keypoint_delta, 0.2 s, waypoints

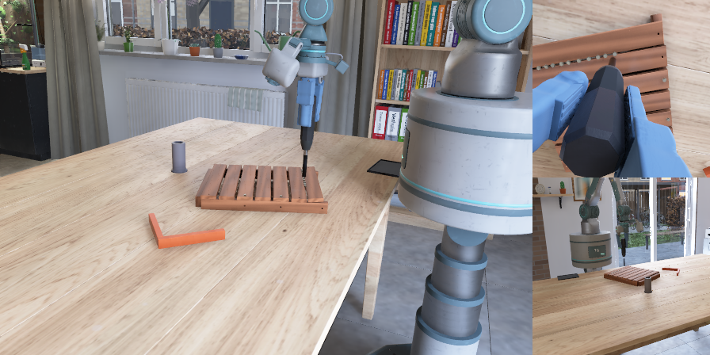R 98 202 1034, -2 100 1, -47 -1 -88, 29. Base. Camera 405, 1 32 95, 100 -3 0

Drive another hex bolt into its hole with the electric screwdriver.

R505508496487499476514499527 B500499500
